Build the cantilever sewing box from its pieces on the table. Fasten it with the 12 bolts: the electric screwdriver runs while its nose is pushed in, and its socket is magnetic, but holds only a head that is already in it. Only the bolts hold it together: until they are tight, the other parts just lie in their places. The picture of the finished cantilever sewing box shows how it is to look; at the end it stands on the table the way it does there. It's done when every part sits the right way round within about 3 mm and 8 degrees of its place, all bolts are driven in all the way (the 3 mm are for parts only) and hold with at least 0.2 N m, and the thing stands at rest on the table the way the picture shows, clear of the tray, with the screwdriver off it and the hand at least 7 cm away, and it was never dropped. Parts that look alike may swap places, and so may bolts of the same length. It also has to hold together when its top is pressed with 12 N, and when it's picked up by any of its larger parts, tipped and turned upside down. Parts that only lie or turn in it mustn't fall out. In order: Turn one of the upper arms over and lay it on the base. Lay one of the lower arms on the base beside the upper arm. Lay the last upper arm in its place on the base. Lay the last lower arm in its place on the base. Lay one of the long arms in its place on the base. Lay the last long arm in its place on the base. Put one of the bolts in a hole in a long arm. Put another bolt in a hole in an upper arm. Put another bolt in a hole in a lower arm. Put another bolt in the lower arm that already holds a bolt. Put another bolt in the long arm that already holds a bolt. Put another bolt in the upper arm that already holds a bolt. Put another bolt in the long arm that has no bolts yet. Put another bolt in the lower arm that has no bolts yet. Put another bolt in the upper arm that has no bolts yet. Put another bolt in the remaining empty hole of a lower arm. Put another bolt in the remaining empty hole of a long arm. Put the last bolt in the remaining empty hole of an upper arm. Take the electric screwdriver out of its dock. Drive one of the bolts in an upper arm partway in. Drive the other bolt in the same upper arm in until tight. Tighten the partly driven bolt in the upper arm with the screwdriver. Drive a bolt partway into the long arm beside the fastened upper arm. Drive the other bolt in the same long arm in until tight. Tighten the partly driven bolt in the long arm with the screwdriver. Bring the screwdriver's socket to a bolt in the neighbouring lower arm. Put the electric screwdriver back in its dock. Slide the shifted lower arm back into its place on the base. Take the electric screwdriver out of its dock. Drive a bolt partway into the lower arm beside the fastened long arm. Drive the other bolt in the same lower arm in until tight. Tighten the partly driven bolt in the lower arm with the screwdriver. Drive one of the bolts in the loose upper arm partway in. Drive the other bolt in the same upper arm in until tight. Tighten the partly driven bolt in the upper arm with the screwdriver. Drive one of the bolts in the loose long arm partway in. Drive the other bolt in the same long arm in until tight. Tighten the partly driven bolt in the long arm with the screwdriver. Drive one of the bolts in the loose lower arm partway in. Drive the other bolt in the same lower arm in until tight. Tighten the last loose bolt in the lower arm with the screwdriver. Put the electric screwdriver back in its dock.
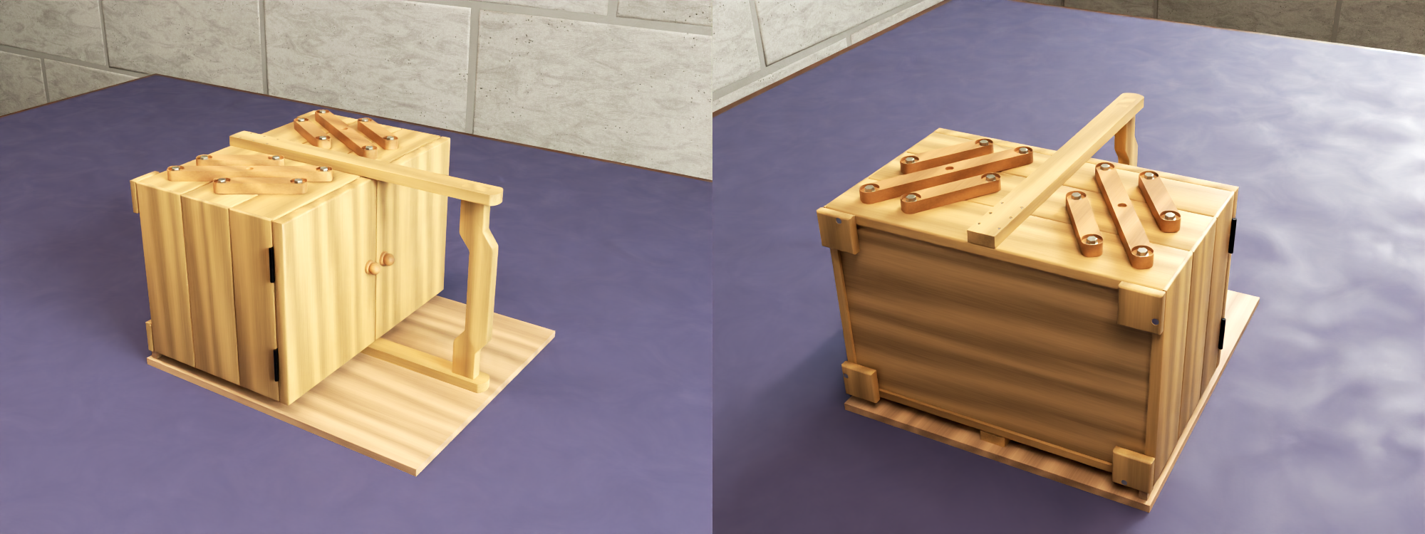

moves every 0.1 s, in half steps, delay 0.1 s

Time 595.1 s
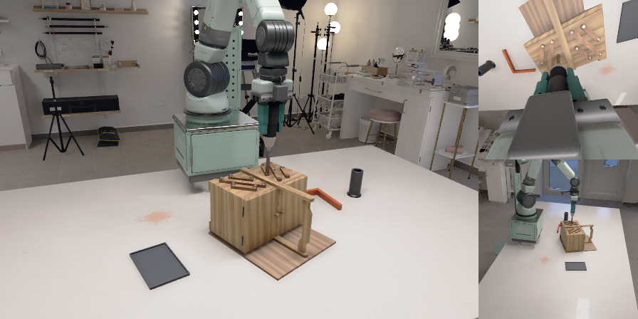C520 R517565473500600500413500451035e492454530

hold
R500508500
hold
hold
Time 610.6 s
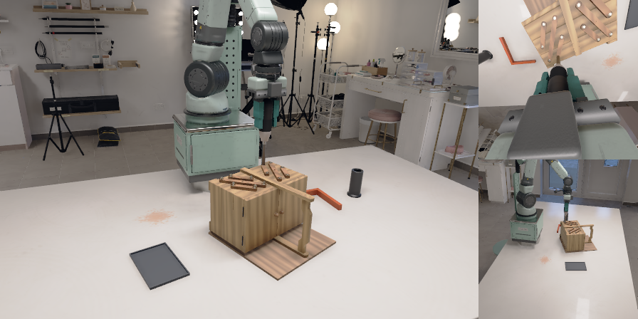C520 R515565486500600500413500451035e483451537

R500508500
hold
hold
hold
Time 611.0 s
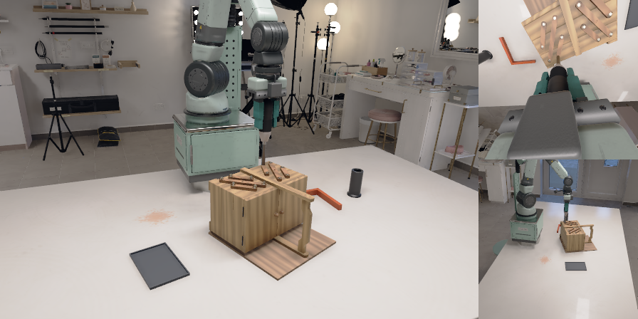C520 R515565486500600500413500451035e483451537

hold
hold
R498506500
hold
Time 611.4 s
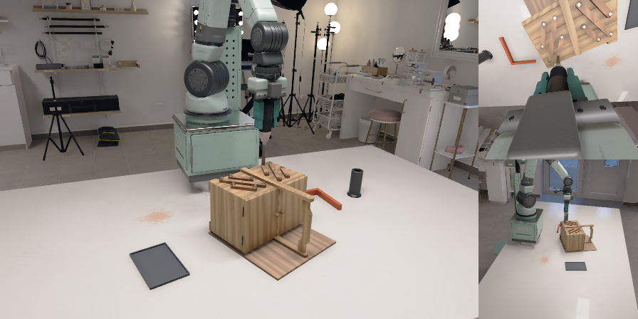C520 R515565486500600500413500451035e483451537

hold
R500506500
R500508500
hold
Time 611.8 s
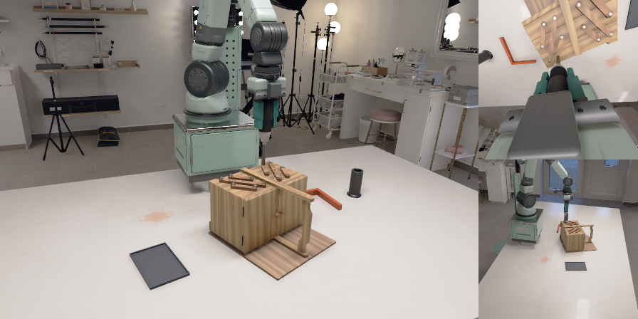C520 R515565486501600500413501451035e483451537

hold
hold
hold
hold
